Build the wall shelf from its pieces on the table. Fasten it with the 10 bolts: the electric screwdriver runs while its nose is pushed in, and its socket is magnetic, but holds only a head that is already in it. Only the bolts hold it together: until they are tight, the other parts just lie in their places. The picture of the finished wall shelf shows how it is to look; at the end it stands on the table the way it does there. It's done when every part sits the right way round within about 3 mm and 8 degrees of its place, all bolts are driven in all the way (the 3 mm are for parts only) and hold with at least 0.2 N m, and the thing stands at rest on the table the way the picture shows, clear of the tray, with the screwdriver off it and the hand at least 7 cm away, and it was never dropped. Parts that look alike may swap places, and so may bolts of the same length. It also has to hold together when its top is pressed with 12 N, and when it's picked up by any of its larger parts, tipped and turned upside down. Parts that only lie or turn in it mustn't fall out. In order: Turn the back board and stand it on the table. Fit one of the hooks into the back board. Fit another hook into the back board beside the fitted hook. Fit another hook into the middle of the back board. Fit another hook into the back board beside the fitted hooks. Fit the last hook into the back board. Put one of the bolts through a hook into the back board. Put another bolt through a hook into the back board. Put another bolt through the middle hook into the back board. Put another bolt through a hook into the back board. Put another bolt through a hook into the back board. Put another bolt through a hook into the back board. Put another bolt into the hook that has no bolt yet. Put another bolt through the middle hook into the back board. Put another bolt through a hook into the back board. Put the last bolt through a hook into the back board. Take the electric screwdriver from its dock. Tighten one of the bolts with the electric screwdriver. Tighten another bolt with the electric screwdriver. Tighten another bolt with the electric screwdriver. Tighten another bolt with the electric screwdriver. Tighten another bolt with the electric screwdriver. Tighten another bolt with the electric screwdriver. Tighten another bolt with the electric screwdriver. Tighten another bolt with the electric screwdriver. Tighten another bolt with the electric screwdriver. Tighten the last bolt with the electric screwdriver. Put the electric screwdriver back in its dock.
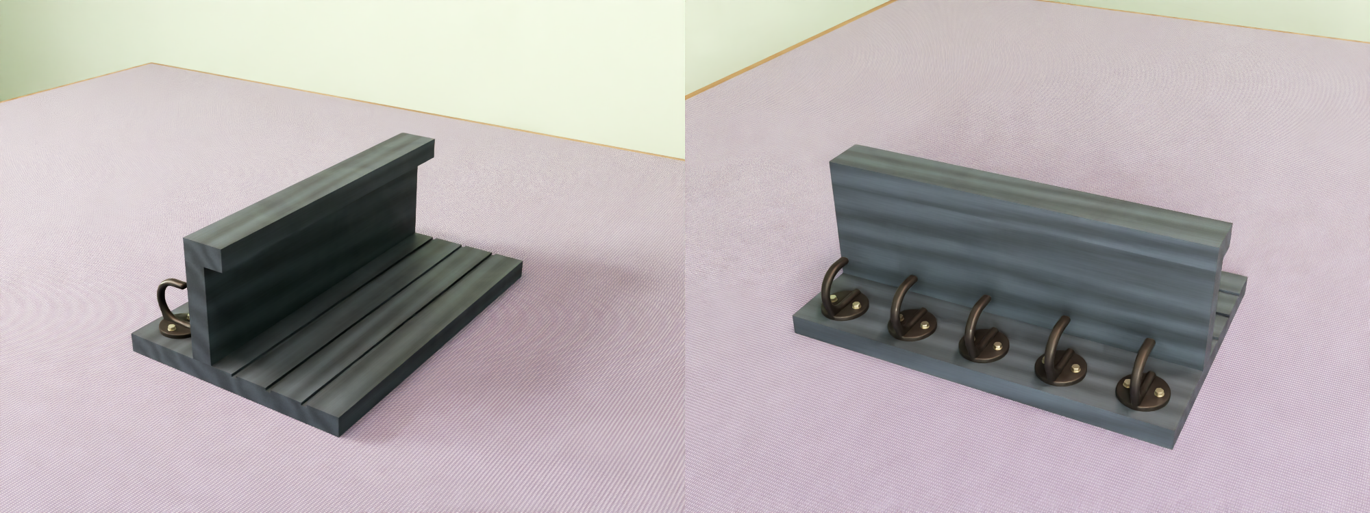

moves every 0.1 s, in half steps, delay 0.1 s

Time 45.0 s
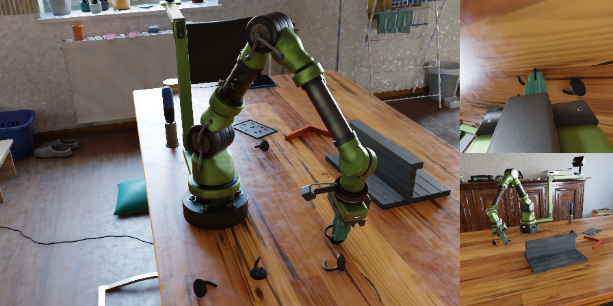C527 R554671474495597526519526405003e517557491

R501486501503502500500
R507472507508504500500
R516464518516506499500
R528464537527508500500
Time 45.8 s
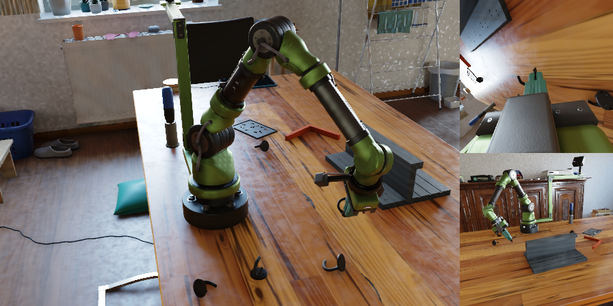C527 R565662488499583556508556417003e518559488

R562520574552516504500
R551530565547514504500
R537538550539512505500
R524538532527508503500
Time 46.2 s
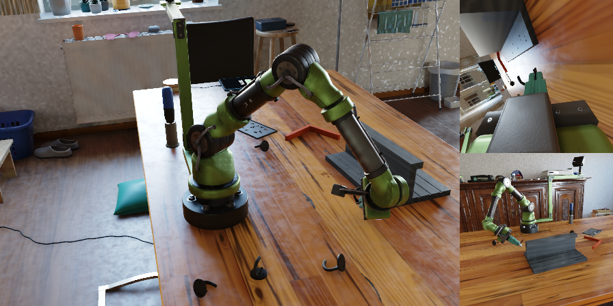C527 R577667502504558581499582442003e529572478

R512532516517504501500
R504524507
R500516503
R500508500
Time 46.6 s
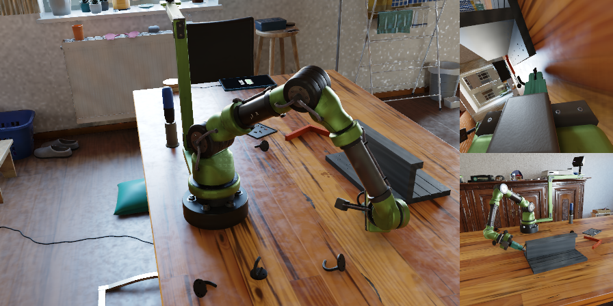C527 R579673506506549587496587452003e534581473

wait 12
R500500500500500500515
R500500500500500500507
hold
hold
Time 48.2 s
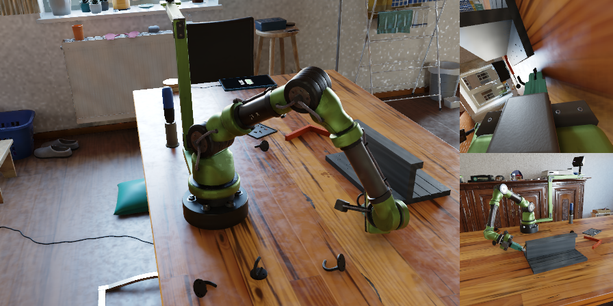C527 R579673506506549587496587451003e534582473

hold
hold
hold
R500500497
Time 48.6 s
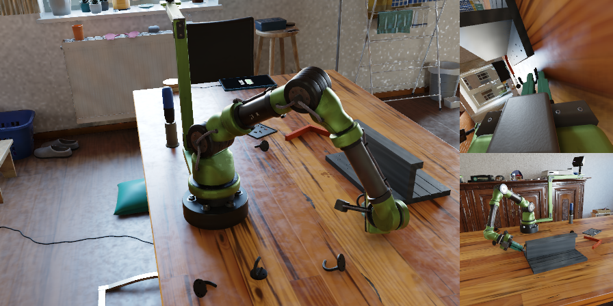C527 R579673506506549587496587451010e534582473

R500500494
R498502489
R496502484
R498500483e504502502
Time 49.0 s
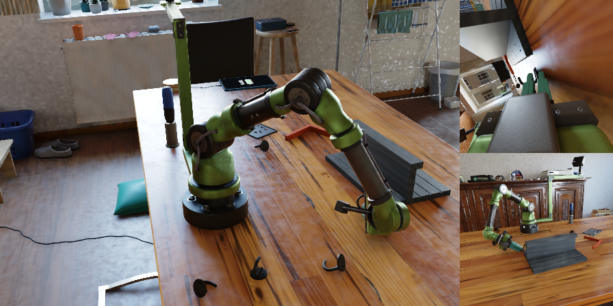C527 R579674504506549587496587451010e534582472

R501500486
R502496490494500503500
R500490492489502502514
R499480496471502504500
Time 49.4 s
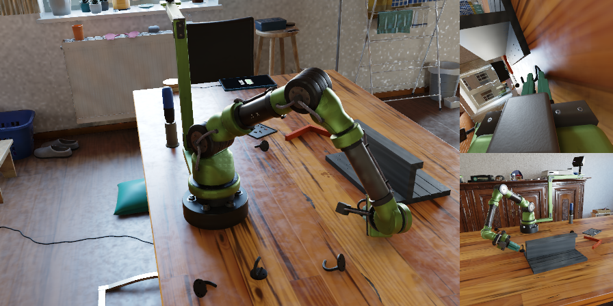C527 R579673501505551586496586449010e534582473

R497472497456504508500
R497464503442506510500
R498460507430508512500
R499460517424508512500
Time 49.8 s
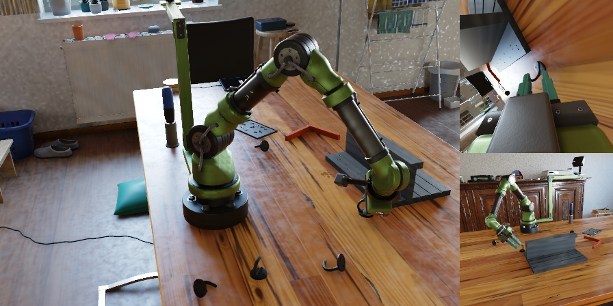C527 R578667501504578563489563423024e530568487

R499466523425508509500
R498478524432508508500
R498492521443508506500
R499506517462506503500
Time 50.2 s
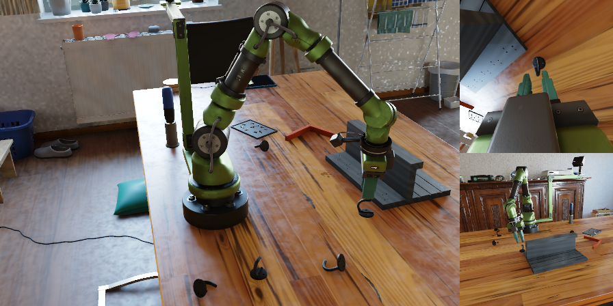C527 R578661505501599515481515403024e520555511

R501514510479504500500
R501514504490502501500
hold
hold
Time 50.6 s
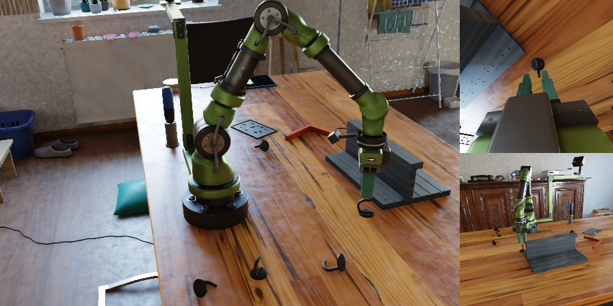C527 R578663507500600500479500402024e520555518

hold
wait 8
R499506499
R496514496
R496522496
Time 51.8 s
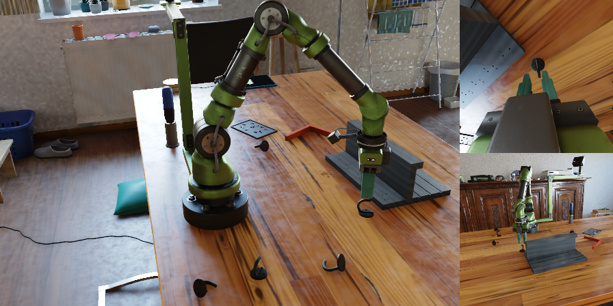C527 R578663507500600500479500402024e520555518

R497526497
R497526497
R499520499
R499512499
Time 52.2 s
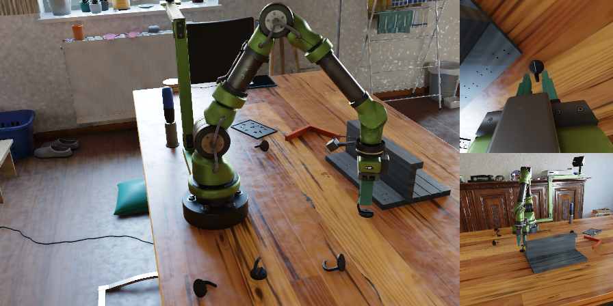C527 R577669506500600500479500402024e523556518

hold
R500500500
R500500500500502500476
hold
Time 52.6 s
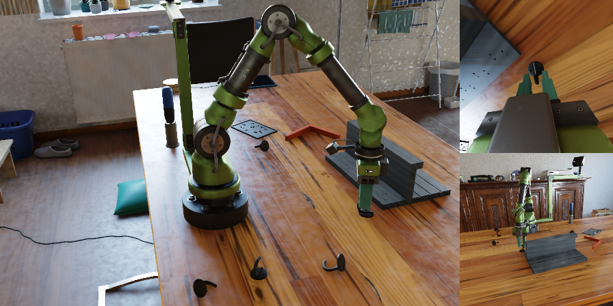C527 R577670506500600500479500402024e524557517

hold
hold
hold
hold
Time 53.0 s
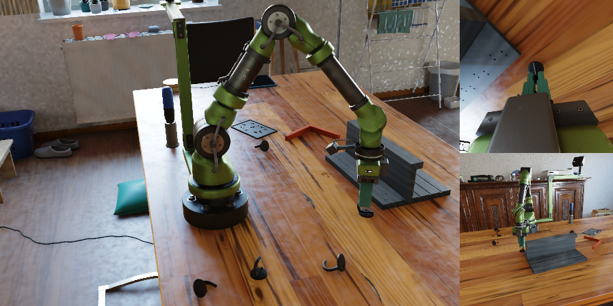C527 R577670506500600500478500402007e524557518

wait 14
R500498500
R500494500
R501486501500498500500
R507476505500492500500
R514468512500482500500
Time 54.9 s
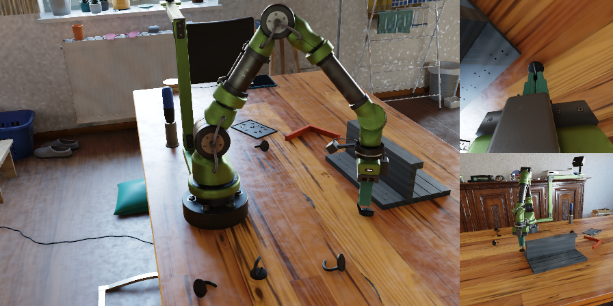C527 R577669506500600500478500402006e523556518

R527464524500468500500
R540466534500458500500
R548476540500452500500
R549490542500452500500
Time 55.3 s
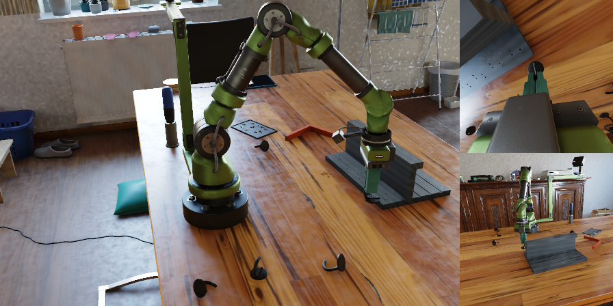C527 R582662511500600500499500400006e522556518

R541506533500462500500
R530518521500474500500
R518520508501486499500
R508518503
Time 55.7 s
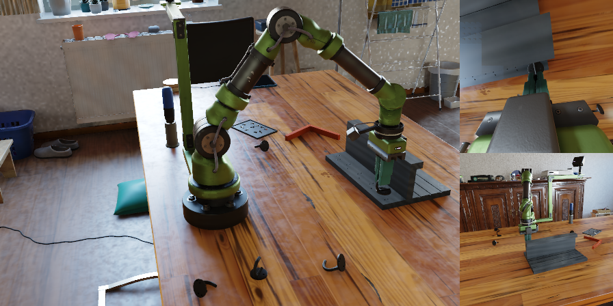C527 R591662518499600500527500404006e528560519

R503510500
hold
hold
hold
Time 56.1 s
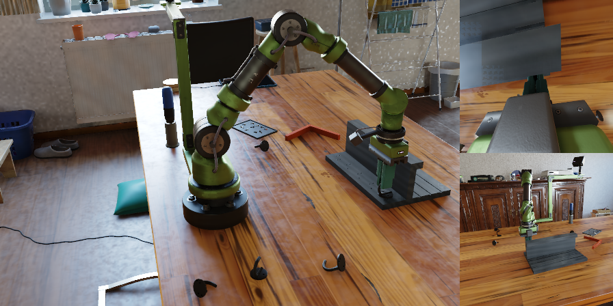C527 R592665518500600501530501404006e530561519

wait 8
R500502500
R500504500
R499504499
R500504500
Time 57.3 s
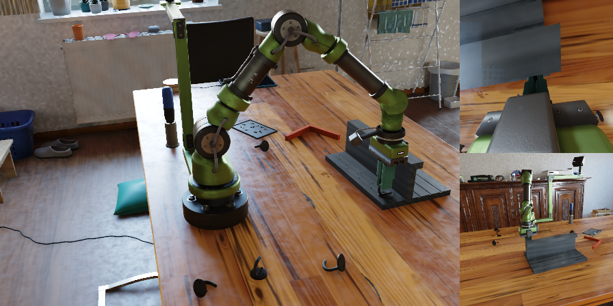C527 R592665518500600500530500404006e530561519

R500504500
hold
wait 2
R500502500
R500504500
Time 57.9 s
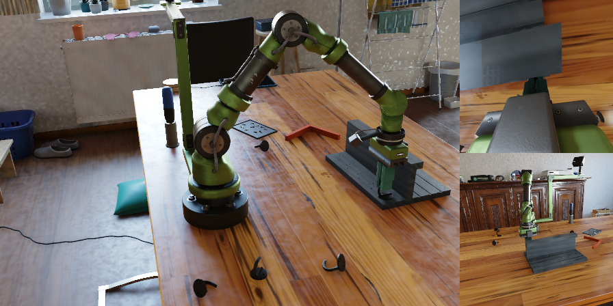C527 R592666518500600500530500404006e530561519

R499506499
R500506500
R500508500
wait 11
R499504499
R499502499500500500514
R499500499
hold
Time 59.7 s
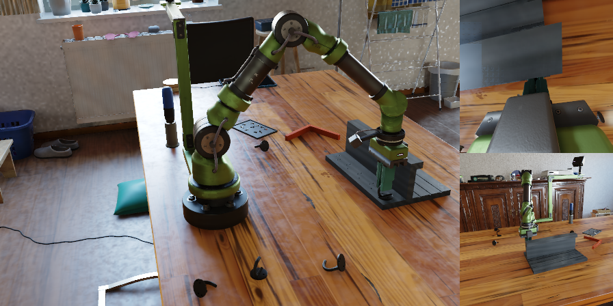C527 R592666518500600500529500404006e530561519

hold
hold
hold
hold
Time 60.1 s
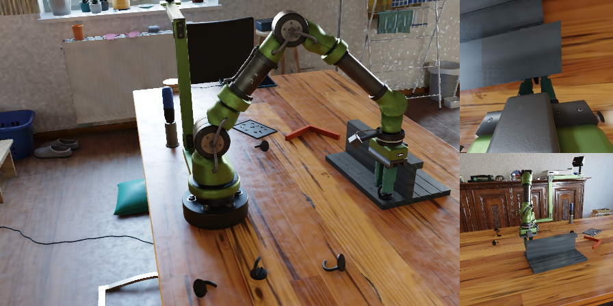C527 R592666518500600500529500404020e530561519

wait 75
R500498500
R500492500
R500480497500498500500
R499468496500496500500
R491460484500494500505
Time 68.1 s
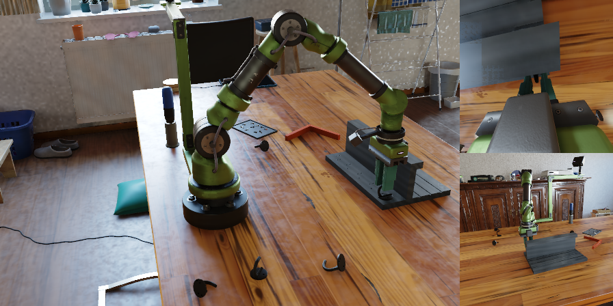C527 R592664518500600500530500405020e529561519

R479458468500488500500
R467462449500482503500
R459468434500476503500
R452478424501474501505
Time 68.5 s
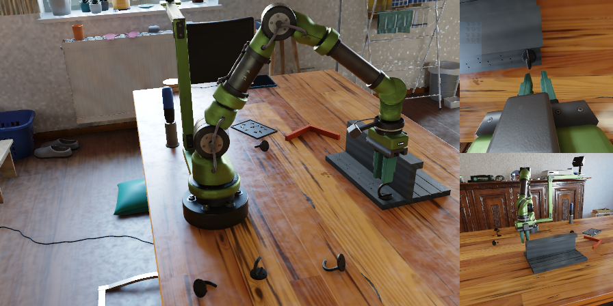C527 R588655511500600500538500408020e523556516

R448486420501472501497
R446490420501472504500
R446492417501472504500
R446496414500472503500
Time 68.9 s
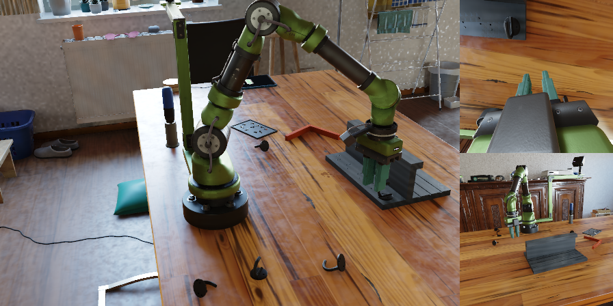C527 R577652495498600501556502417025e515552510

R447502413501472501500
R447508416501472501500
R447512416501472501500
R449518417500472503500
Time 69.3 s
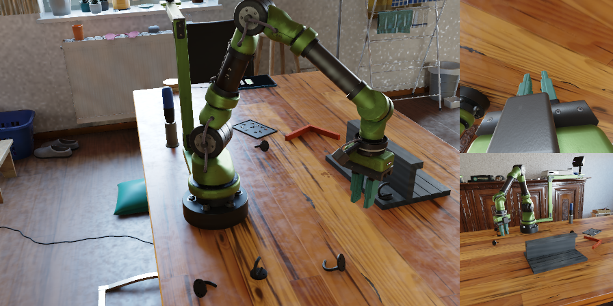C527 R566652476496600502571504430022e510551504

R450524418501472504500
R455530427503474503500
R463534442501478501500
R472536461500484500500
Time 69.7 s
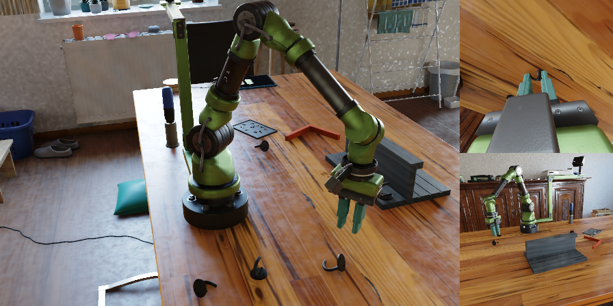C527 R555657459494600503584507446022e511553497

R483534478500492500500
R492524491500496500500
hold
R500502500
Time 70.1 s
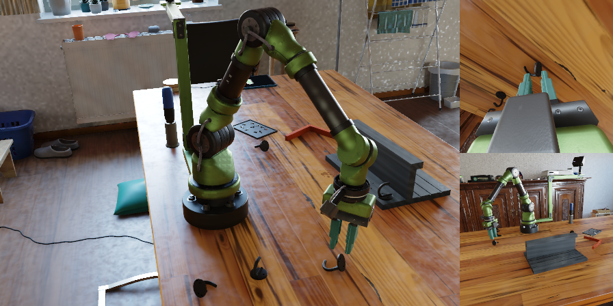C527 R551664454494600504588507453022e513555493

hold
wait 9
R500506500
R499514501
R499522501
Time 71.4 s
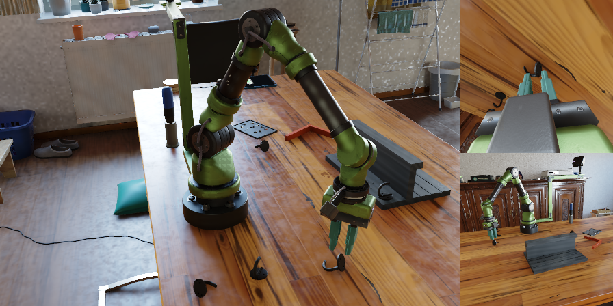C527 R551664454494600503588507453022e514555492

R499526501
R497526500
R497520500
R499512501
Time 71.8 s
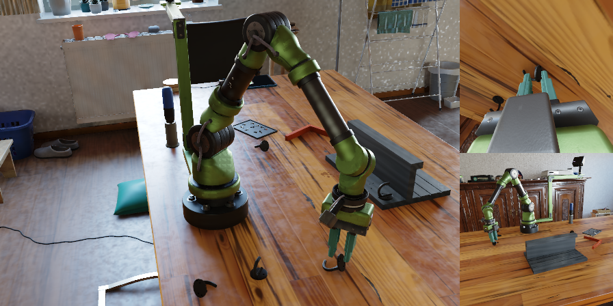C527 R551669454494600503588507453022e516557491

hold
hold
R501498499500500500478
hold
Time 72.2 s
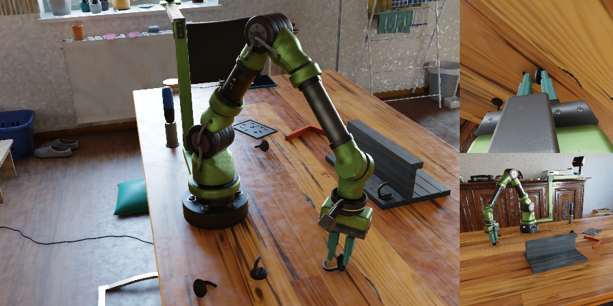C527 R550671454494600503588507453022e516557490

hold
hold
hold
hold
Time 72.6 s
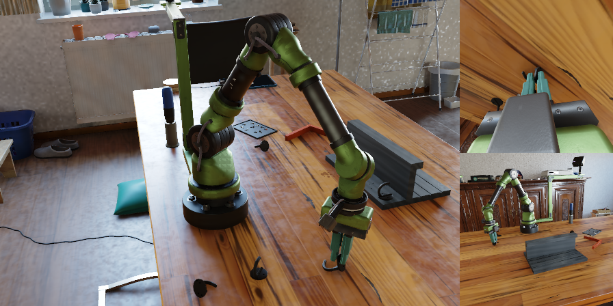C527 R551671454494600503588507453006e516557490

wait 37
R499500501
R499494501
R500484503503502500500
R505472509506508500500
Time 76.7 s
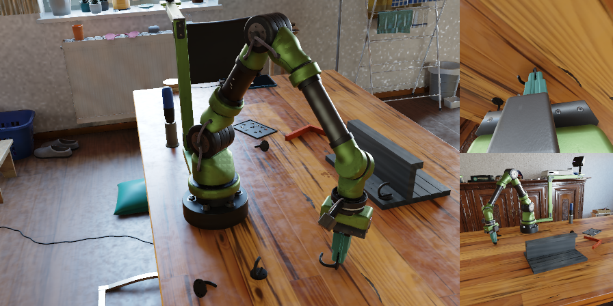C527 R550670454493600503588507453003e516557490

R512462522513516499500
R522458539523526501500
R532462555532538503500
R539476575539546507500
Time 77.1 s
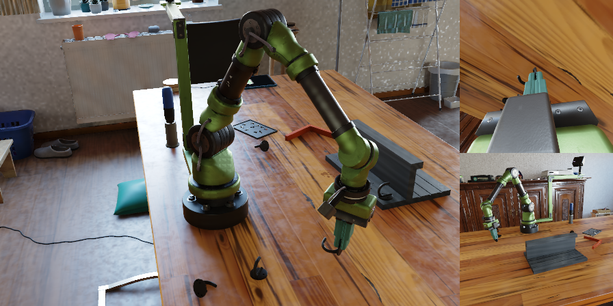C527 R553663459495599513582512444003e514555492

R544488587543548509500
R548494589545548513500
R548502589546548518500
R547510590547546522500
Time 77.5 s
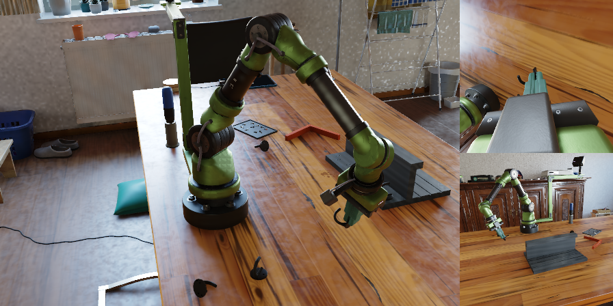C527 R562659476498590544557537427003e518558490

R546516588547542525500e550540484
R546524586548540529500
R542530575544536530500
R534536561540528529500
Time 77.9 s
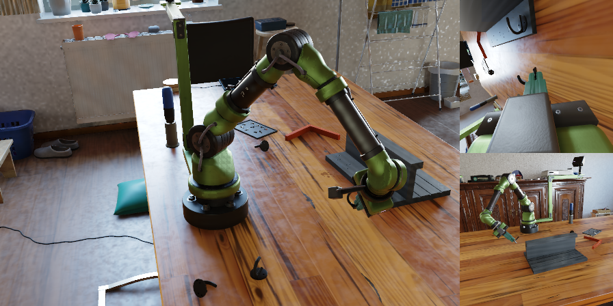C527 R572662495501570572524570432003e528567486

R526540546533522524500
R517540528523514517500
R509532513511508509500
R504522504504504504500
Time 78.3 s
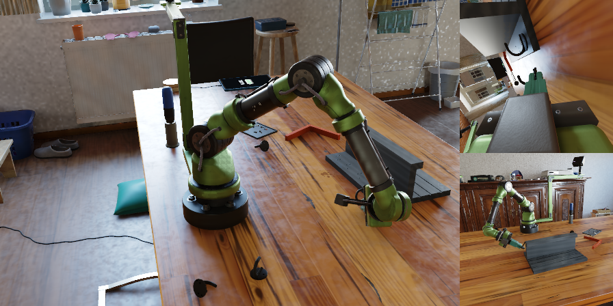C527 R578670505503550586499586450003e537579481

R500512500
hold
R500502500
hold
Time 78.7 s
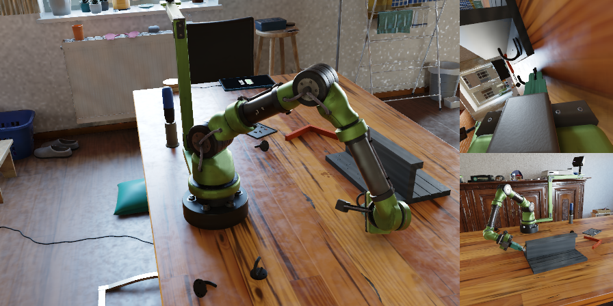C527 R579673505504549587497587451003e539582480

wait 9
R500500500500500500514
R500500500500500500507
hold
hold
hold
R499504499
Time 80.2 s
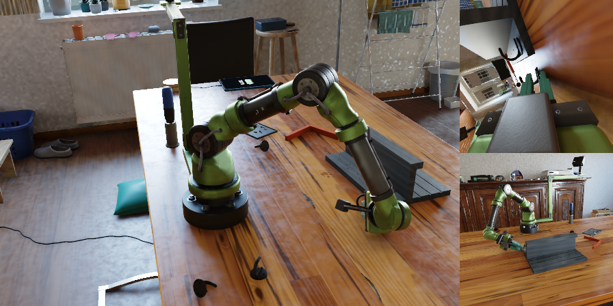C527 R579673506504549587497587451011e539582480

hold
R499500496
R500500492
R501500486
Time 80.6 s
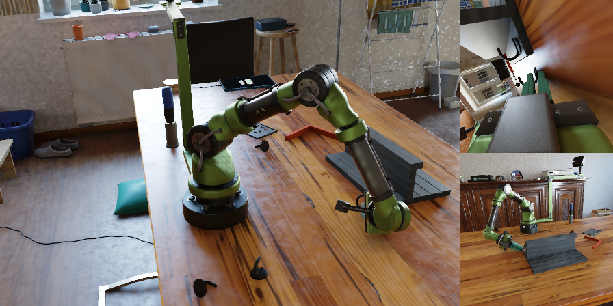C527 R578673505504549587497587451010e539582480

R501500483
R499500484
R499498487499500499500
R499494490494500500500
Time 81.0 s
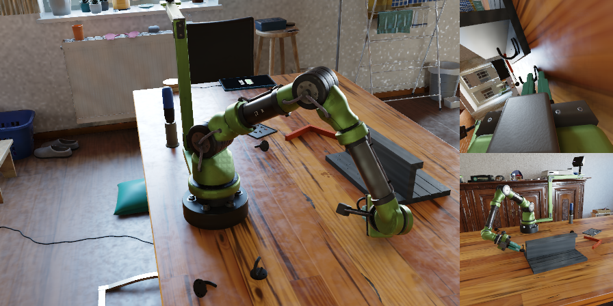C527 R578674502504549587497587451010e539583478

R499486493486502502514
R499478496470504506500
R500470497453504508500
R500462503437506511500
